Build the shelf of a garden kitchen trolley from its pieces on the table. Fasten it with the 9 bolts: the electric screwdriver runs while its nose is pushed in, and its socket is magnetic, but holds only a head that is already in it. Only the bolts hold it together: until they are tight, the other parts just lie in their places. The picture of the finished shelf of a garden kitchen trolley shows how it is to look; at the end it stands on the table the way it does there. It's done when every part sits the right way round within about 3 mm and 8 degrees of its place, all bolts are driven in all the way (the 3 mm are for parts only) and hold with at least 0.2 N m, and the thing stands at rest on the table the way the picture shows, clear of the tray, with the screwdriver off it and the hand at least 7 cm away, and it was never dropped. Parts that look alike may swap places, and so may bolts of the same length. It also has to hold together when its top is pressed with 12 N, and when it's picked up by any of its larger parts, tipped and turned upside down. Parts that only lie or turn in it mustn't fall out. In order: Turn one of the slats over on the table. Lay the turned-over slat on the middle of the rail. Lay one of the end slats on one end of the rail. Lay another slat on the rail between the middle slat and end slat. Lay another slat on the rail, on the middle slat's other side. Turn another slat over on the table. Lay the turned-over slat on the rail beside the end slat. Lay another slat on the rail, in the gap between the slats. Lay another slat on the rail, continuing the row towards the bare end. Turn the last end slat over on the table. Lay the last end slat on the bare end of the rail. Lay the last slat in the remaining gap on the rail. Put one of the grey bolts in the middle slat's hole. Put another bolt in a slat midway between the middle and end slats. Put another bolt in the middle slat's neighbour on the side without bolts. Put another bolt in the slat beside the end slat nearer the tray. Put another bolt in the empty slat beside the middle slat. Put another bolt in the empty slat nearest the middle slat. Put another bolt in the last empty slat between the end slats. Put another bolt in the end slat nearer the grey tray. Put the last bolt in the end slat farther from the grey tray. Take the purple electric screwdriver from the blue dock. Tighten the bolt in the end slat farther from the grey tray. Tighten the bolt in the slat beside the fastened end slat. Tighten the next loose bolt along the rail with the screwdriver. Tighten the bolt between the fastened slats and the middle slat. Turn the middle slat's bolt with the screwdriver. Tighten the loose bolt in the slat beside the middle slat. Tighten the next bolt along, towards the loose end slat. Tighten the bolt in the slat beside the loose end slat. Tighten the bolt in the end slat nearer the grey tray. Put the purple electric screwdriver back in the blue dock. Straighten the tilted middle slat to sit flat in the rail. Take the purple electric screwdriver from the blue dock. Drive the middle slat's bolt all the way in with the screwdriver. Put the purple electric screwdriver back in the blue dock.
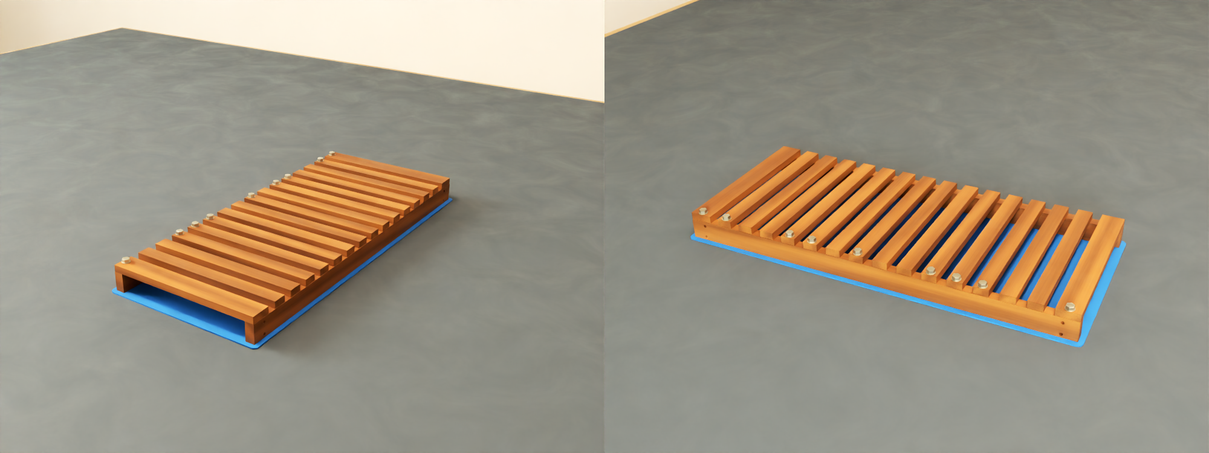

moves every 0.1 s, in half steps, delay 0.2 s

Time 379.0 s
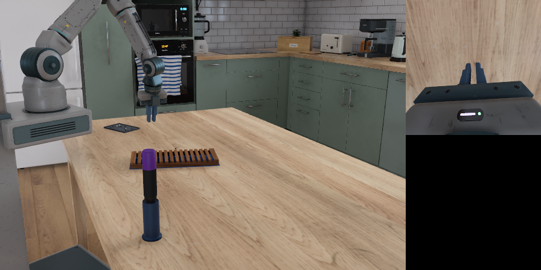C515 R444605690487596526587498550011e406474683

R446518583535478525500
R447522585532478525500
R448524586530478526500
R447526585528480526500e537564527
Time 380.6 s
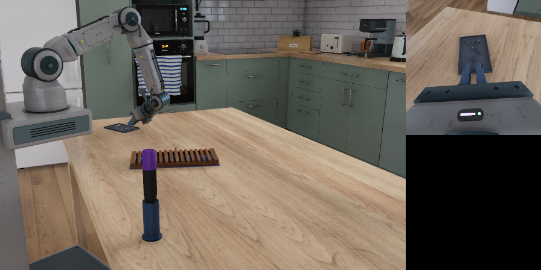C515 R417620733437558552563499577011e424504692

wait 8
R499500501
R493502504500502500500
R486506509500504500500
R476510516500506500500
R468514522500508500500e488506516
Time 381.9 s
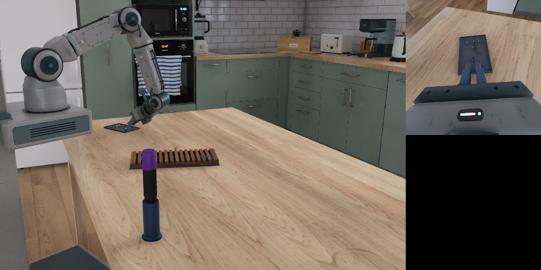C515 R417620734438558553564500577011e424504693

R469516521500508500500
R476516516500506500500
R488514510
R496512504500502500500
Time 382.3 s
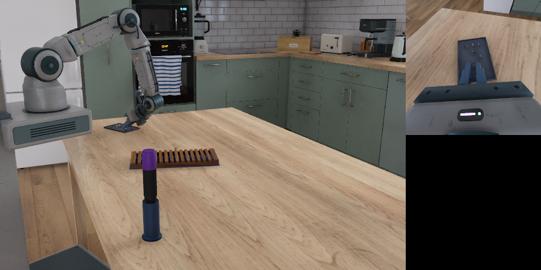C515 R411623738440558556568500573011e422506695

R499508501
R500506500
hold
hold
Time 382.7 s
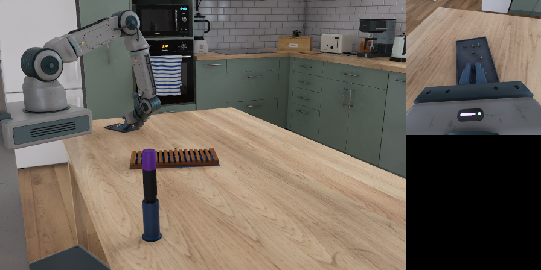C515 R409625739441558557569500572011e422507696

hold
R499504499
hold
R500504500500500500489
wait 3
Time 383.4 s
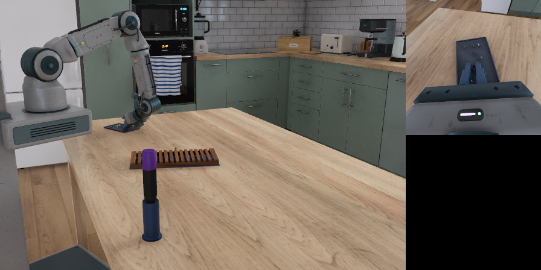C515 R409625739441557557569500572006e422507696

R500504500499500499500
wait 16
R500500500
R501492499
R504480493499500499500
R507468484497502497500
R513462469494504494500
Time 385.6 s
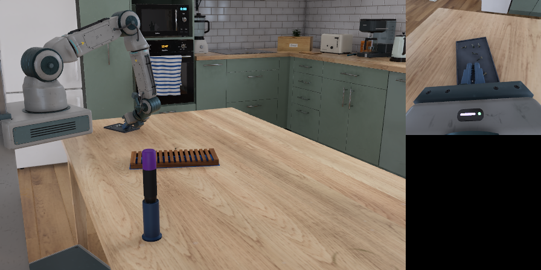C515 R409624739441558557569500572006e422505695

R521460451491506492500
R534464433488510489500
R545470418486512486500
R550472412483514486500e485446466
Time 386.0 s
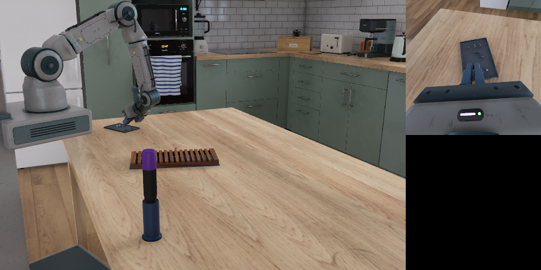C515 R413616731446563556572500570006e419494690

R552472414481514485500
R554472417478516485500
R562474418477516484500
R566478419476518485500
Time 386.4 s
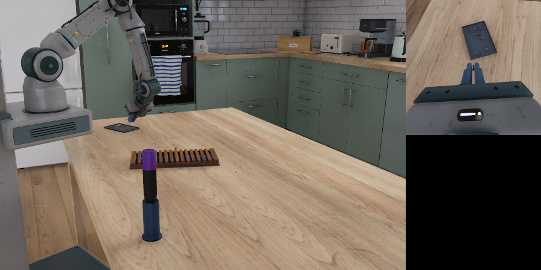C515 R423610712459575552579500562006e416482682

R566482419474518484500
R566486416473518485500e480478492
R564490415473518485500
R563496414471518487500
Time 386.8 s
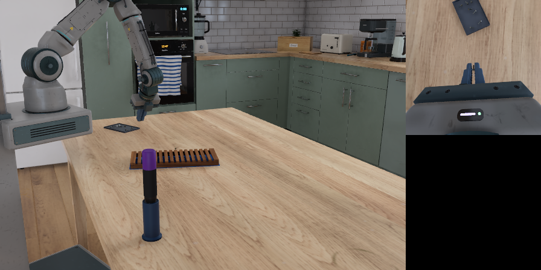C515 R437605695475587542586501551006e412475678

R559502409471518487500
R550508407471518489500
R541512404471520489500
R534514403470520491500e509518517
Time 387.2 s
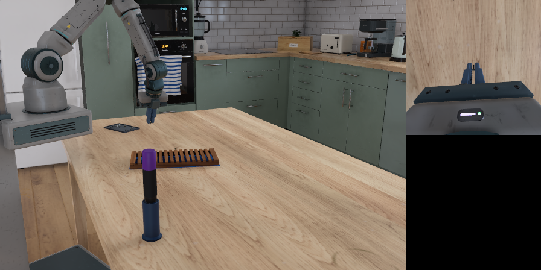C515 R449605675488596526592501538006e412475677

R527518402470518491500
R519522405470518491500
R510526405470518494500
R506526418476514496500
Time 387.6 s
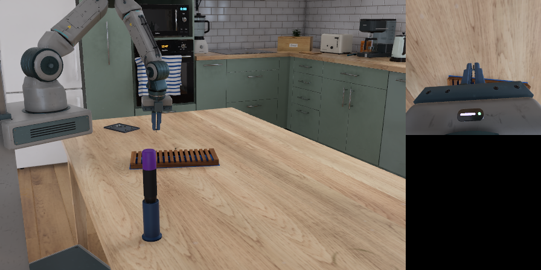C515 R456608655497600506597502525006e415479680

R503526436482512496500
R500520459489508497500
R497514480494504500500
R498508496497500500500
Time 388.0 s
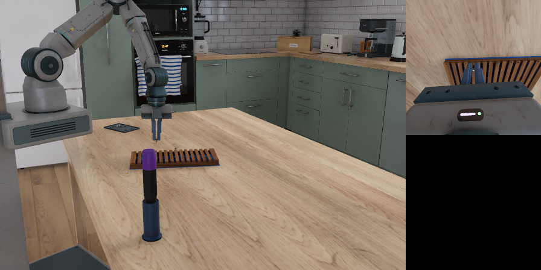C515 R457613639499600490599502514006e420485681

hold
R500500500
hold
hold
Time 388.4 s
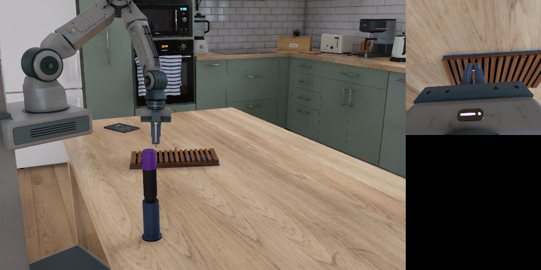C515 R457615638499599488599502513006e420486682

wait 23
R499504501
R496510504
R494514506
R497518506
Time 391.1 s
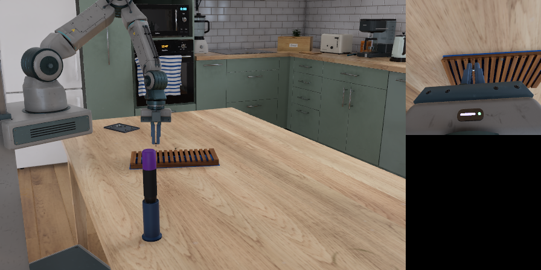C515 R457615638499599489599502513006e420487682

R497516506
R499512504
R499508501
R500506500
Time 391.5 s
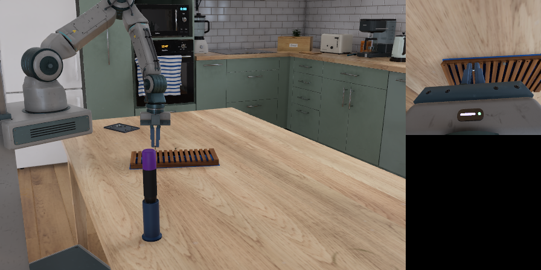C515 R456619639499599488599502513006e422488682

hold
R500502500
R500502497497500500500
R500502497490500499500
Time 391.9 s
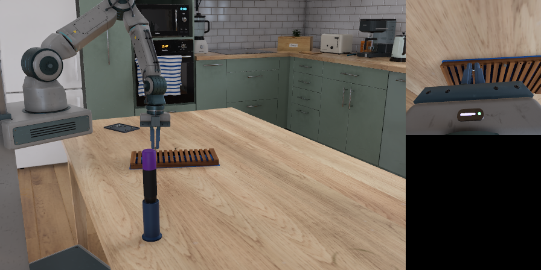C515 R456620639499599489599502513006e422489682

R501500499480500498500
R501502499472500495500
R500504500466500495500
R500504500463500495500
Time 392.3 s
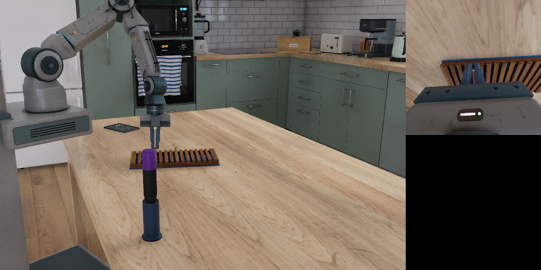C515 R456620639500598479599503513006e417494692

R500504500470500497500
R500502500486500498500
R500502500
hold
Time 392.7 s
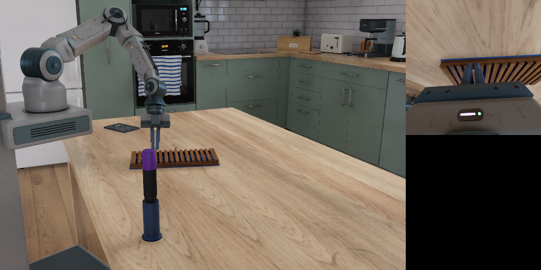C515 R456621640503590457599503512006e407507708

hold
hold
hold
hold
hold
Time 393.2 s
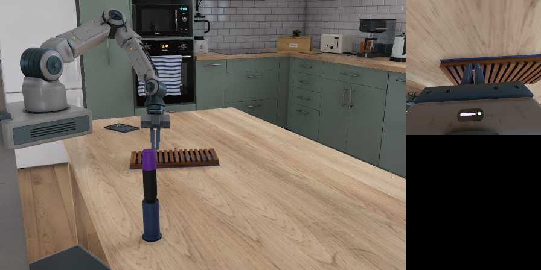C515 R456621640503590457599503512006e407507708

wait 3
R499502499
R497504500
R499506499
R500506500
R503504500
R506504500
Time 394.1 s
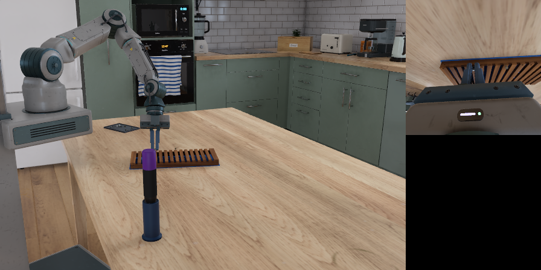C515 R455621639503590457599503512006e407508708

R503504500
R497504500
R499504501
R502504504500500500500
